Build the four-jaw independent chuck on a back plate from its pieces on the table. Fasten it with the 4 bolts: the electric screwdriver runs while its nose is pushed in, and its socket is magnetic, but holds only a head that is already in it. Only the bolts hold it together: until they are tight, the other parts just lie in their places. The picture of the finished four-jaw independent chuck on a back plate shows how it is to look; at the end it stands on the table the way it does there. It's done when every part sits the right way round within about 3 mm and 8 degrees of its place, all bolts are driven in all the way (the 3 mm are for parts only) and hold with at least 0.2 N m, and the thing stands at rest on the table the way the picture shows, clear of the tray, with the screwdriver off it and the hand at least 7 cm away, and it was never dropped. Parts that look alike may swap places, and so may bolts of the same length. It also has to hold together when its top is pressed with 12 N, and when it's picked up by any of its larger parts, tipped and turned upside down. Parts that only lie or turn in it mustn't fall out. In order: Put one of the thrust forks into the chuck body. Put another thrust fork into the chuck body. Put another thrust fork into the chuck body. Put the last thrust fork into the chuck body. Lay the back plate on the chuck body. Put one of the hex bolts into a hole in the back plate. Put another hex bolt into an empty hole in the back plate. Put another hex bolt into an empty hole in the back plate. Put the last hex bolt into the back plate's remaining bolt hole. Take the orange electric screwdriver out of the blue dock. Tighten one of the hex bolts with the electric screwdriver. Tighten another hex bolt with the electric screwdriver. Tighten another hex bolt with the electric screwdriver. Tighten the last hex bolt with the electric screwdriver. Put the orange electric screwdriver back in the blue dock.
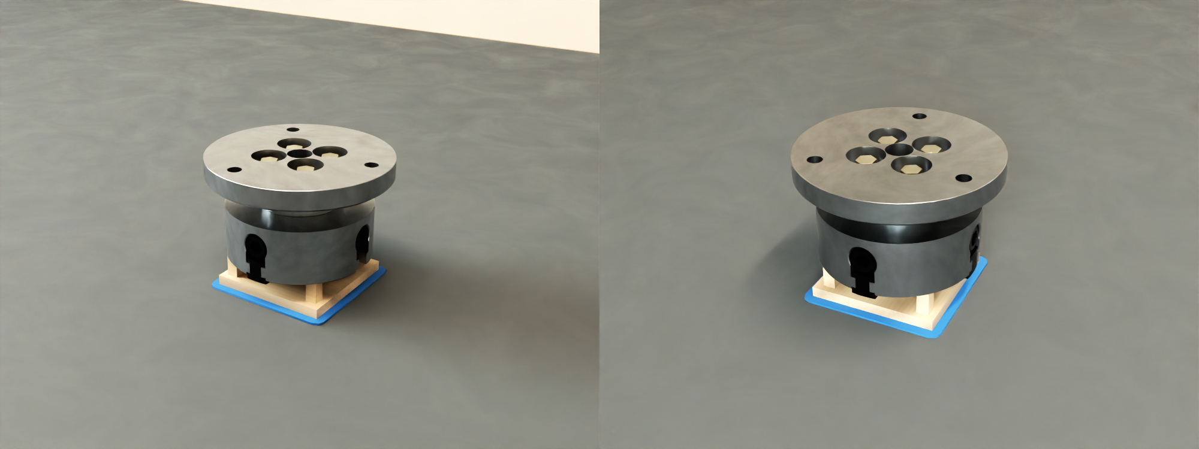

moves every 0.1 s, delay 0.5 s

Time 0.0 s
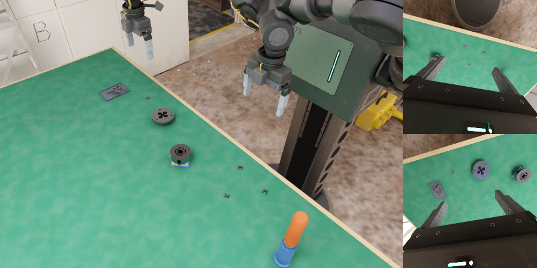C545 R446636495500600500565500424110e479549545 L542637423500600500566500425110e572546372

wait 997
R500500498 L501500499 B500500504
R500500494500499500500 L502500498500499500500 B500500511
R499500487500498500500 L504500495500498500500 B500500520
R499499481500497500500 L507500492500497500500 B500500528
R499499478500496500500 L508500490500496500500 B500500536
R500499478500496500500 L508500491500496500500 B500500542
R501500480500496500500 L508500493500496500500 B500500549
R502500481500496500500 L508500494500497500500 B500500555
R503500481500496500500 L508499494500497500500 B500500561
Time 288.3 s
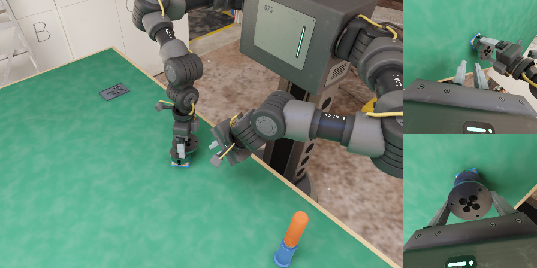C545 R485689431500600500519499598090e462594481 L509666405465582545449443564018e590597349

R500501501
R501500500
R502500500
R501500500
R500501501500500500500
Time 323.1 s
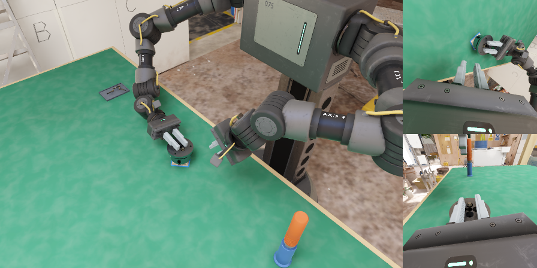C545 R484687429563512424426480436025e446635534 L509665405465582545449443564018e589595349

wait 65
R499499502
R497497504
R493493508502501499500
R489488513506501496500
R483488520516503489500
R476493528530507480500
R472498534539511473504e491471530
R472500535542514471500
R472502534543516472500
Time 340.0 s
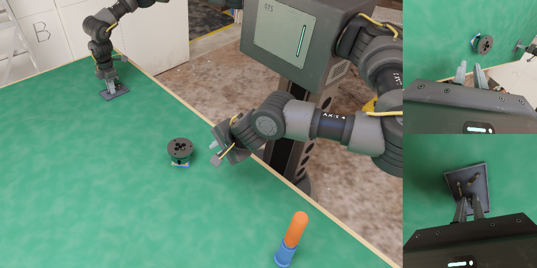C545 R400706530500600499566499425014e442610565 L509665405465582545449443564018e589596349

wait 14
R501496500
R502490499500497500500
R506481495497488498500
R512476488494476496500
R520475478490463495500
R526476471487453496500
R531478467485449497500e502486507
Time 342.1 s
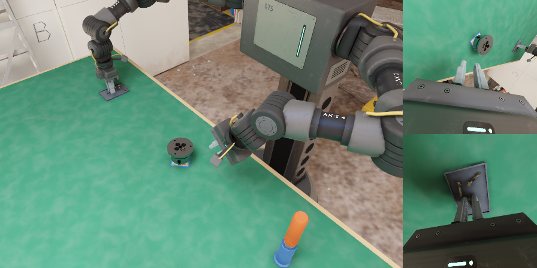C545 R400705530500600499566499425011e442609565 L509665405465582545449443564018e589596349

R533480465483449498500 Le501500500
R533480464481449500500
R532480463479450502500
R533483464478451504500
R533485464476452506500
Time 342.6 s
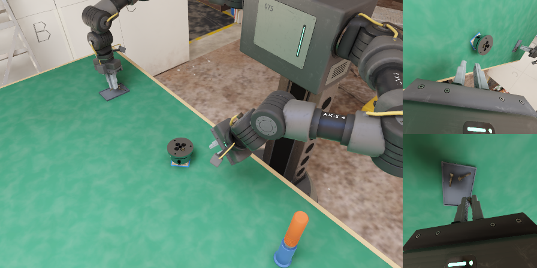C545 R407695522508599489592489463011e443604569 L509665405465582545449443564018e589596349

R533487465474453508500
R533489465473454509500
R533490465472455511500e499501499
R534491464470457513500
R534490463468459515500
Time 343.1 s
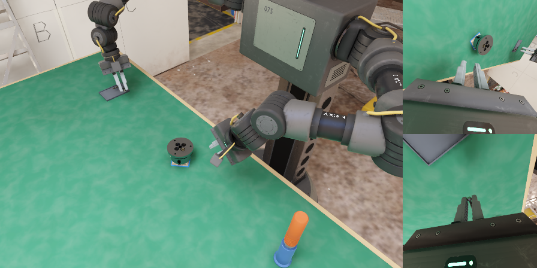C545 R422685505523593472587494549011e443600571 L509665405465582545449443564018e590596349

R534491462467460516500
R534492462466462518500
R535493463465464519500
R536494464464465521500e497510489
R536496465463467522500
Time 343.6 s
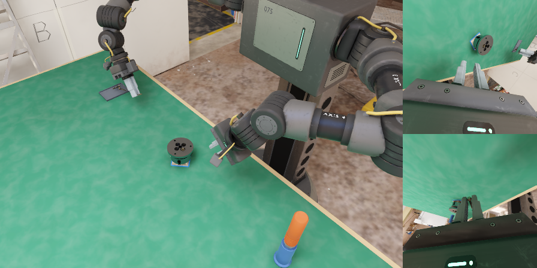C545 R439680487537581455525539589011e443600571 L509666405465582545448443564018e590596349

R535498464462470523500
R535500463461472524500
R534502463459474525500
R533503465459477526500e499523476
R532504466458479527500
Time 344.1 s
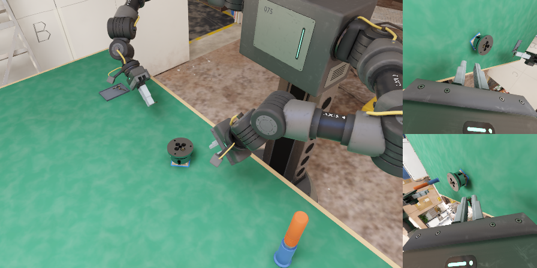C545 R456676469548564440456577547011e442605567 L509665405465582545449443564018e590596349

R530505468460482527500
R524510475465486523500
R517510482473490518500
R508510491485495510500
R503507496
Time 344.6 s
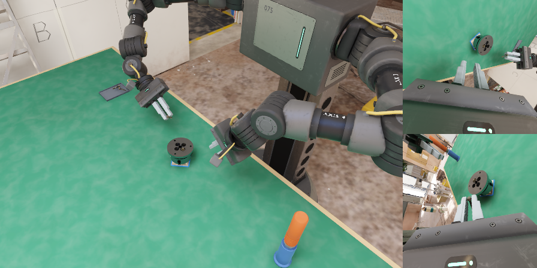C545 R473676451557543430422554469011e441614557 L509665405465582545448443564018e590596349

hold
R500501500
hold
hold
hold
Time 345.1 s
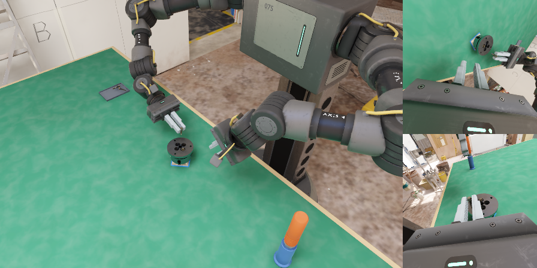C545 R483679440562526426423500436011e442625547 L509666405465582545449443564018e589595349

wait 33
R498501496
R496502490500500499500
R494503482501501499500
R492503478501501499500
R491503479501501499500
R493502484
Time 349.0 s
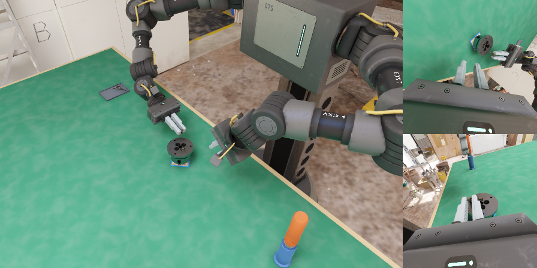C545 R483680440562525425423499436011e442626547 L509665405465582545449443564018e589595349

R497502491
R500504496501500500500
R501505499
R501506499
R501506499
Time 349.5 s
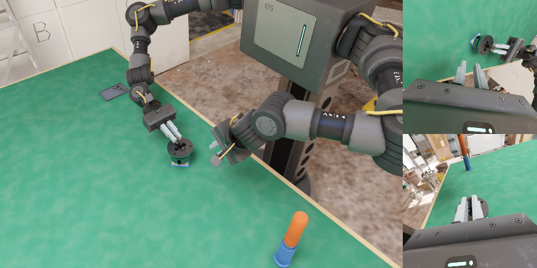C545 R480682431562525425423502437011e442628540 L509666405465582545449443564018e589595349

R501506500
R501505500
R501505500
R501504500499500499500
hold
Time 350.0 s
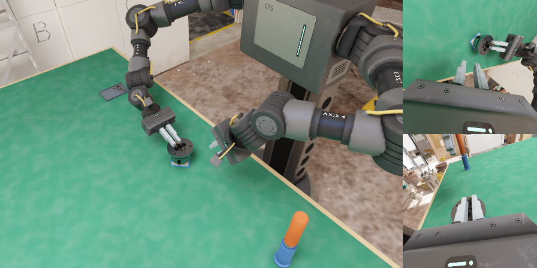C545 R479684429562526426423502437011e443629537 L509665405465582545449443564018e589595349

R500501500498500499500
R500501500498500498500
R500502500497500497500
R499502500495500496500
R499502501494501496500
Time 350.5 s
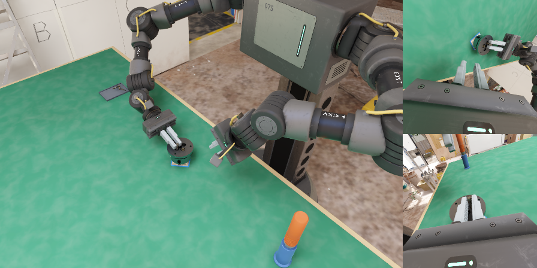C545 R480686429562525425423502437011e444631536 L509665405465582545449443564018e589595349

R499503501495501496500
R499503501497500497500
hold
hold
hold
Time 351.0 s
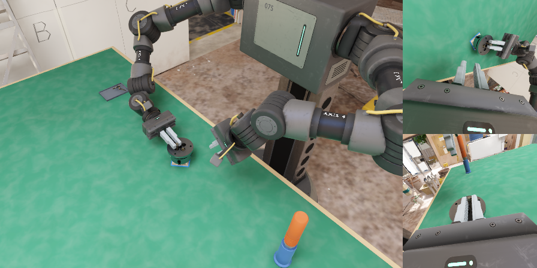C545 R480686430563517424423502436011e445635537 L509665405465582545449443564018e589595349

hold
hold
hold
hold
hold
hold
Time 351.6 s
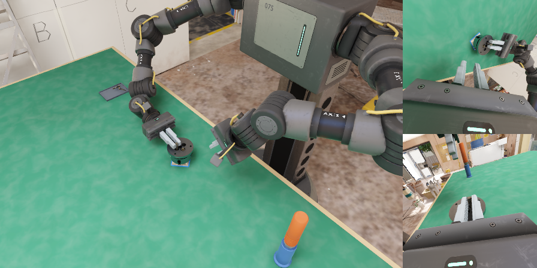C545 R479686430563511423423502436011e446639537 L510665405465582545449443564018e589595349

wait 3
R500502500
R500500500
hold
R501501499
hold
R502501500
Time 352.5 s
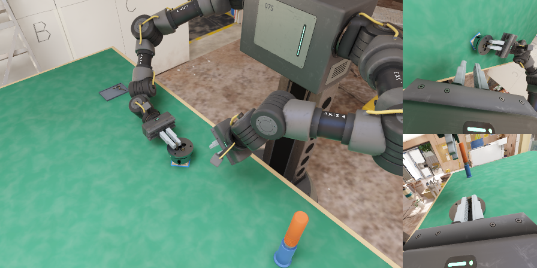C545 R479686430563511423423502436011e446639537 L509665405465582545449443564018e589595349

R501501501
hold
R500501502
R499502502
R498502502
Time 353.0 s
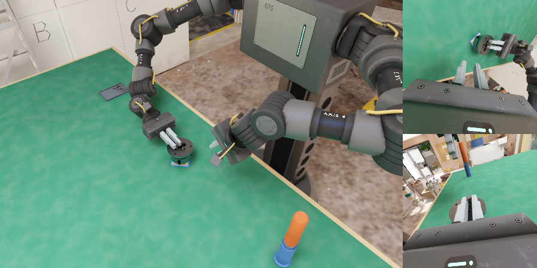C545 R479686430563511423423502437011e446639537 L509665405465582545449443564018e589595349

R497501500
hold
R498501499
R499501499
R499501498
R500501498
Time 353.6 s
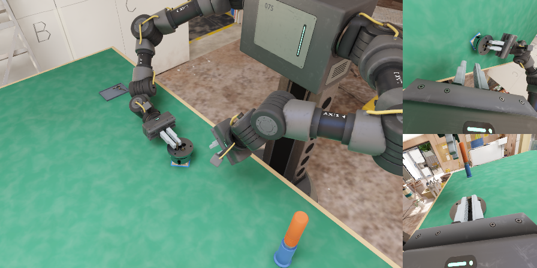C545 R479686430563511423423502436011e446639538 L510665405465582545449443564018e589595349

R501501498
hold
R502500500
hold
R501500501
R500501501
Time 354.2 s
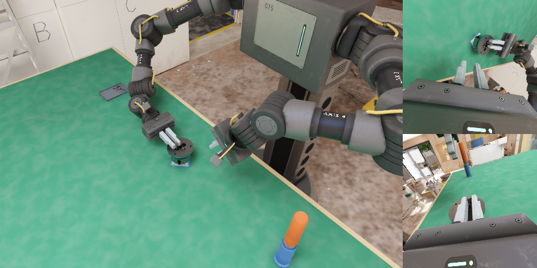C545 R479686430563511424423502436011e446639537 L509665405465582545449443564018e589595349

hold
hold
hold
hold
hold
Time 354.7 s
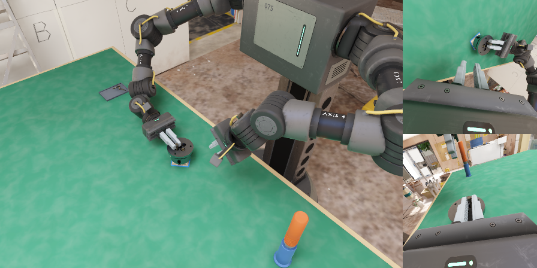C545 R479686429563512423423502437011e446639537 L509665405465582545449443564018e589595349

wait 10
R501502501
R501503501
hold
hold
hold
hold
